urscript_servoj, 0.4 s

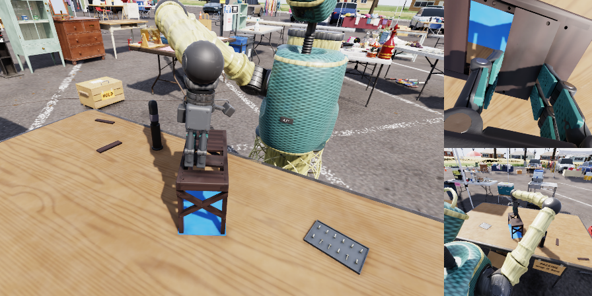R joints 129 27 57 88 -58 -82 111, 802 -114 219, 3 -6 -100, 89 45 0, 47. Torso joints 430. Base. Camera 1244 162 564, -77 -36 -53, -45 89 5
servoj([2.2590, 0.4747, 0.9940, 1.5357, -1.0208, -1.4367, 1.9422])
rq_move(149)
set_torso([0.430])
set_base([0.000, 0.000, 0.0000])

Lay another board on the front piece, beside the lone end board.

servoj([2.2576, 0.4713, 0.9897, 1.5361, -1.0222, -1.4388, 1.9410])
rq_move(171)
set_base([0.000, 0.000, 0.0002])
